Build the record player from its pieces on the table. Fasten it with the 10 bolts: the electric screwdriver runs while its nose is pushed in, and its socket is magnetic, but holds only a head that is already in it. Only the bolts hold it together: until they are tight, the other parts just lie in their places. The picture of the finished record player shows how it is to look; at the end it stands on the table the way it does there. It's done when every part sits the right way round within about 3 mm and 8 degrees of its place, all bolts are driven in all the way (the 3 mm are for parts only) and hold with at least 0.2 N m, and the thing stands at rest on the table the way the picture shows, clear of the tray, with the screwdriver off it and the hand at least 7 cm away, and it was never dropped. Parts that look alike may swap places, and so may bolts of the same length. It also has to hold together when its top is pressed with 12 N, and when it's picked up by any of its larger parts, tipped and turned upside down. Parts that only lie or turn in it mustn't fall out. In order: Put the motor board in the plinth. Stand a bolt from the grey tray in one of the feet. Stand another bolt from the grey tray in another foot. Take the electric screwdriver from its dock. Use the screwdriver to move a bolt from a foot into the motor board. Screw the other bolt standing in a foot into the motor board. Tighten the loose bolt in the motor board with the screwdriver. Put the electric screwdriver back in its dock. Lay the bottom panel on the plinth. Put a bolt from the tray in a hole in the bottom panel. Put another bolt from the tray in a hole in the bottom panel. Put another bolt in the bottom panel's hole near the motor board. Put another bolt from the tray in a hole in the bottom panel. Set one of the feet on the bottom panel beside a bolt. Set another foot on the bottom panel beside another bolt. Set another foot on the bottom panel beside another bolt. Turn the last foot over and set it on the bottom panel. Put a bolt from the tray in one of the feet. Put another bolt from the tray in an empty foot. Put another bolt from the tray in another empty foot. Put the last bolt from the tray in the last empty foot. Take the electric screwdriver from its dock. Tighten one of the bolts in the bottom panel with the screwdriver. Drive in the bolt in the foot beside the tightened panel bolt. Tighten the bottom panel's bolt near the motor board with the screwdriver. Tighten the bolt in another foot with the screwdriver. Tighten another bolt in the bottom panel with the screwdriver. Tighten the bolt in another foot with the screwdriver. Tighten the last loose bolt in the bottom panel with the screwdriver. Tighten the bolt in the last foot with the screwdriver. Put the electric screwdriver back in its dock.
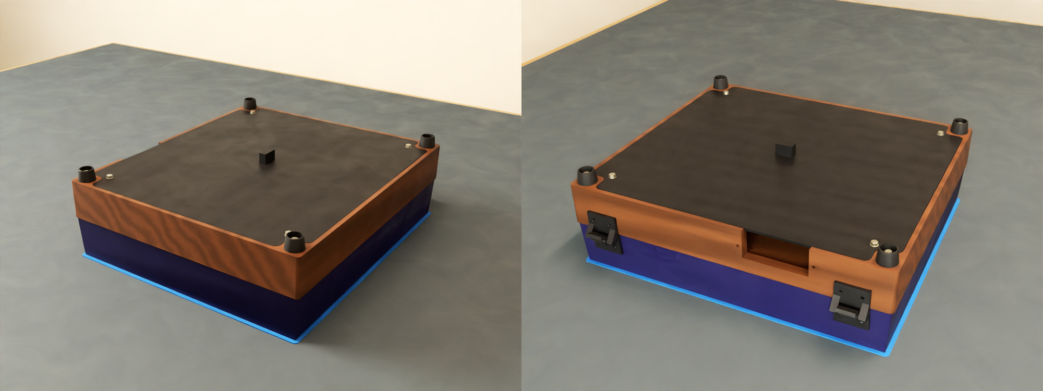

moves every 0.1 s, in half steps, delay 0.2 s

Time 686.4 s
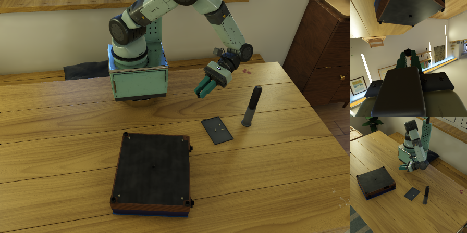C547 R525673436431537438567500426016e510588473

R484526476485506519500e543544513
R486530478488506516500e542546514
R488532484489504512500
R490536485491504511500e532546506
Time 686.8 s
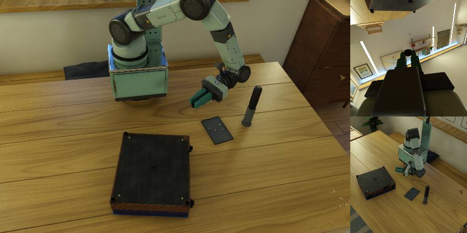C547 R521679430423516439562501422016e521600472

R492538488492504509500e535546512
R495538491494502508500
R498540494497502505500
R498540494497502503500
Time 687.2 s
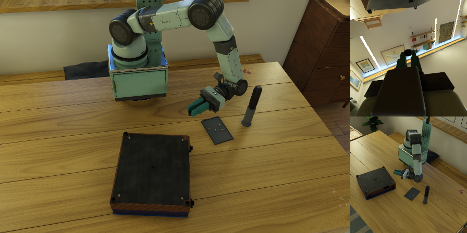C547 R519686427420506440560500420016e528609474

R497540497497500503500
R496540498
R497542500
R500544500
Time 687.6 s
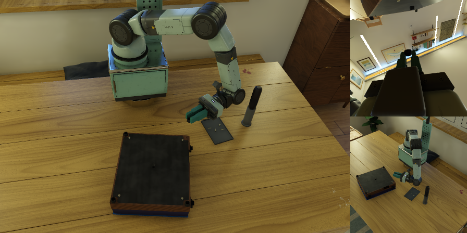C547 R518694426419502441559500419016e532618473

R500544500
R500542500
R499542501
R501542501
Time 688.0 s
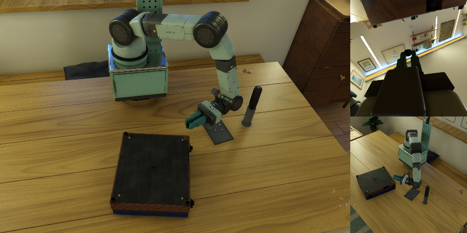C547 R518703426419502441559500419016e534626472

R500542500
R500542500
R499538501
R499532501
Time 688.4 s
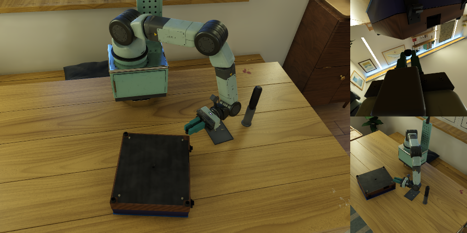C547 R518712426419502441559500419016e536634471

R500520500
hold
hold
hold
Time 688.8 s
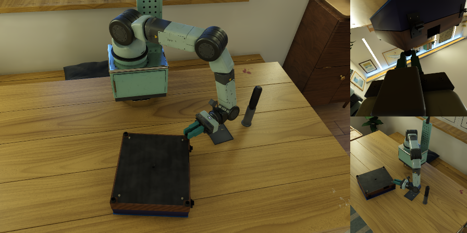C547 R518717426420502441559500420016e537640471

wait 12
R500502500500502500500
R500504500
R500506500
hold
R501504499
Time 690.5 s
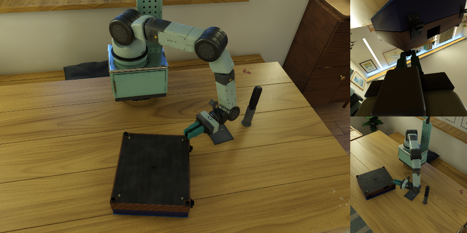C547 R518718426419503441559500419016e537641471

hold
R500504500
R499502499
R499504499
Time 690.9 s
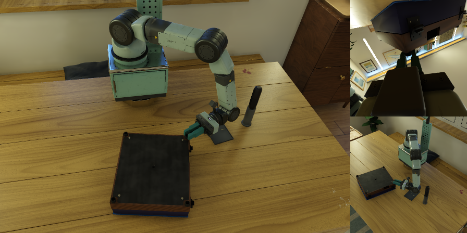C547 R518718426419502441559500419016e537642471

hold
R500500500
hold
hold
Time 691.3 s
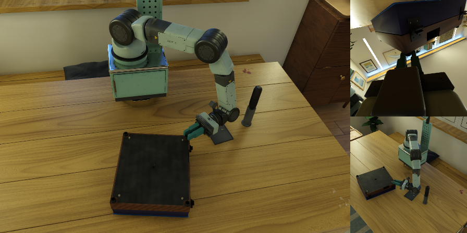C547 R518719426419502441559500419016e537642471

hold
hold
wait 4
R500500500500500500515
R500500500500500500508
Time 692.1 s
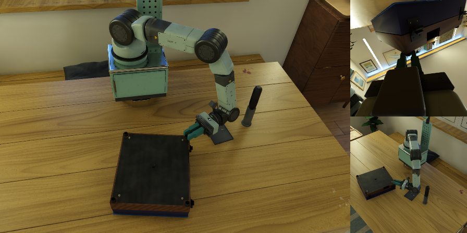C547 R518719426419502441559500419016e537642471

hold
hold
hold
hold
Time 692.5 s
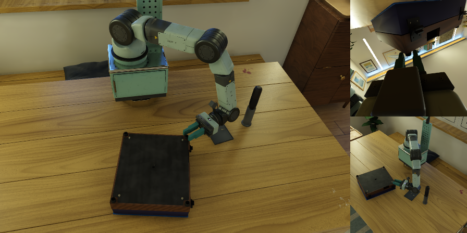C547 R518719426419502441559500419024e537642471

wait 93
R500494500
R501476499
R501454499
R500428500
R500412503
R501400504
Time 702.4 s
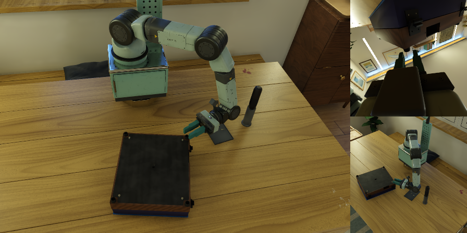C547 R518714426419503441559500419024e536637471

R503396503501498499500
R507396502505494493500
R515400502512490487500
R529408506521480476500
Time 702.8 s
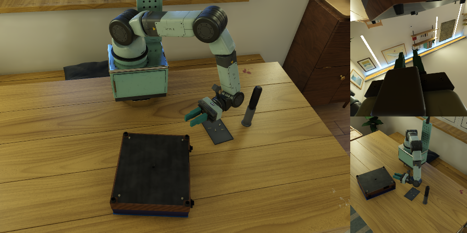C547 R518695427420503441559500420024e532619474

R539428511530474468500
R546450518536468463500
R547470520540468464500
R551482524545466466500
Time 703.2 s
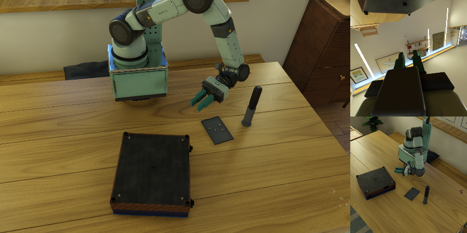C547 R524676428430525433570501428024e520594479

R551494527546466467500
R548504530549466470500
R548510533551468473500
R546516534551468476500
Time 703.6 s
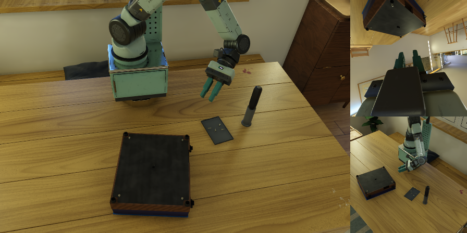C547 R534672433457559432585501447024e504578483

R547522538554466479500
R543528539552466483500
R540534539552468486500
R536542538550470490500
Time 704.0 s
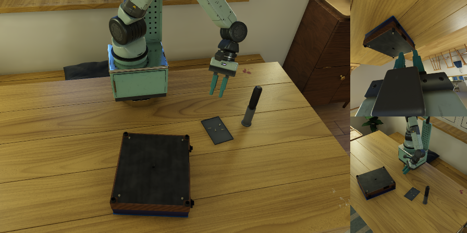C547 R543675440484586452595501469024e492572481

R531548532544474493500
R524554527537480497500e503542428
R519556521528484499500
R512556516521488500500
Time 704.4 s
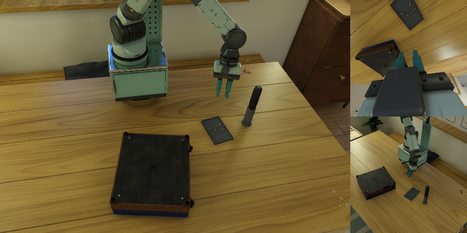C547 R551683447498598481599500490024e489575471

R508556512516492500500
R502554506510496499500
R501556504504496499500
R498560504503498500500
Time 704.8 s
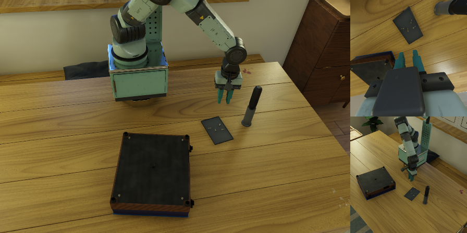C547 R554694451500600498600500499024e491584460

R498558504
R499560501
R500558500
R500558500
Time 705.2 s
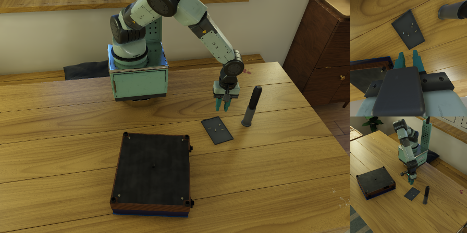C547 R554706451500600500600500500024e496590456

R503556500
R501556499
R500556497
R501556499
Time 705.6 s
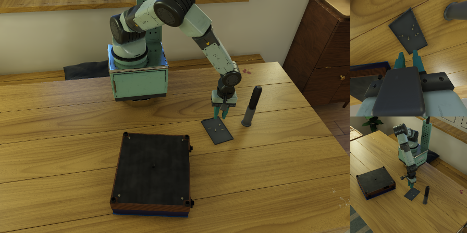C547 R554718452500600500600500500024e501597453

R501556499
R501558501
R497556500
R499546501
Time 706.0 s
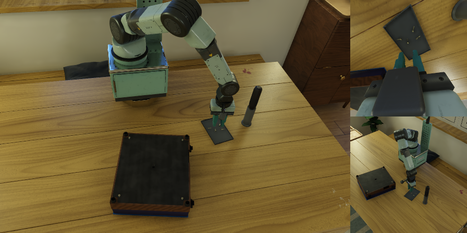C547 R555730451500600501600500500024e507605451

R500530500
R500516500
hold
hold
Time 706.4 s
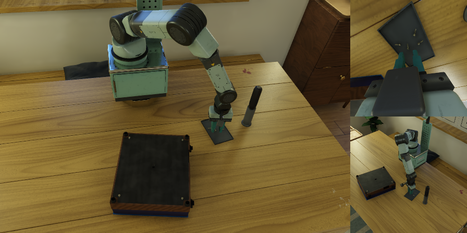C547 R554739451500600500600500500024e511611451

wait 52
R500500500500500500486
R500502500
R501506501
R501510501500502500500
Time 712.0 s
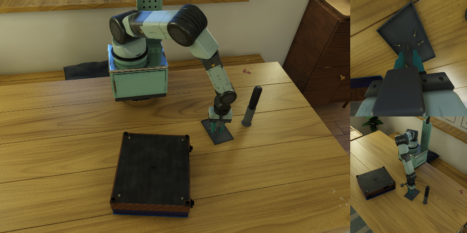C547 R554740451500600500600500500023e511612451

R501510501
R500510500
R500508500
R500508500
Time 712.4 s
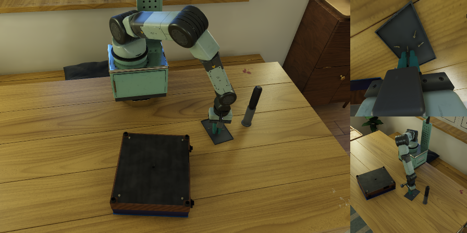C547 R554742452500600500600500499010e512613451

R501508499
R500506497
R499504499
R499504499
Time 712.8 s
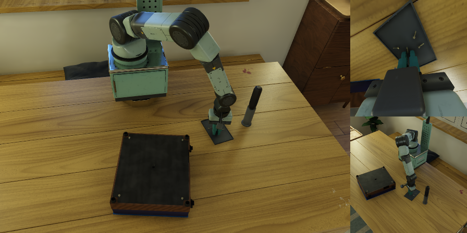C547 R555743452500600500600500499010e513614451

hold
R500504500
R499504501
R500506500
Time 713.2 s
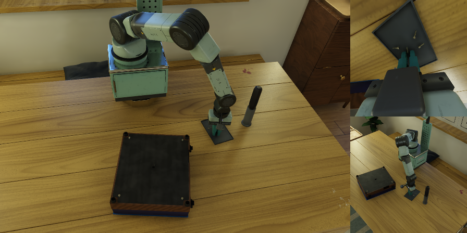C547 R555744451500600500600500499010e513615451

R500500500
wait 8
R499500501500500500490
hold
hold
hold
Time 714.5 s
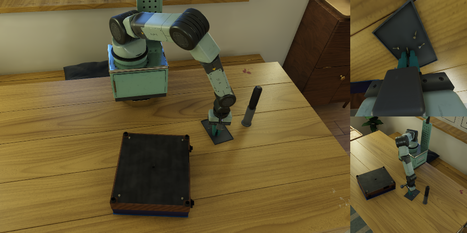C547 R554744452500600500600500499010e513615451

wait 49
R501486499
R501466499
R500440497
R499418496500504500500
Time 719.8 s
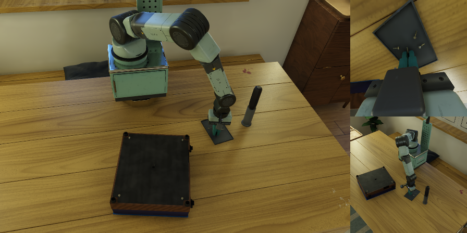C547 R554743452500600500600500499006e513614451

R496408490500518500500
R493410483500538500500
R492426475500556500500
R492452473501564501500
